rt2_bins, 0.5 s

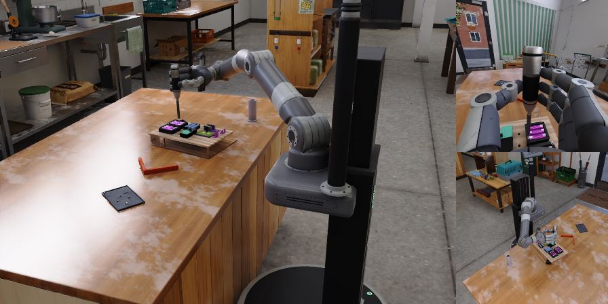R 671 -278 265, 37 93 0, 93 -37 0, 27, tips 0 -28 176, 30 22 177, 0 22 177, -30 22 178. Base. Camera -206 1396 751, 34 -86 -39, -93 -36 -2

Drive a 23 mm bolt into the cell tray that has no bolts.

0 128 126 124 128 128 128 234 128 128 128 128 128 128 128 128 128 128 128 128 128 128 128
